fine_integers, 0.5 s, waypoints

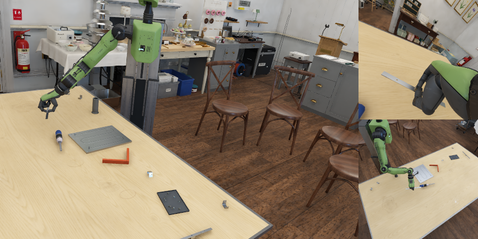R 450 -522 853, 5 -6 -100, 11 -99 6, 0, tips 17 35 106, 19 54 108, 7 45 63, -10 43 56. Base. Camera 2173 -59 1657, -90 16 -40, 10 98 15
44984,-52163,85271,30748,1700,761,0,1716,3514,10634,1878,5352,10827,661,4467,6294,-1002,4279,5560,0,0,0

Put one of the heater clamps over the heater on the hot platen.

44937,-52184,85337,30767,1703,818,43,1759,4187,10282,1990,4762,10393,660,4477,6298,-999,4231,5568,-2649,-394,3003
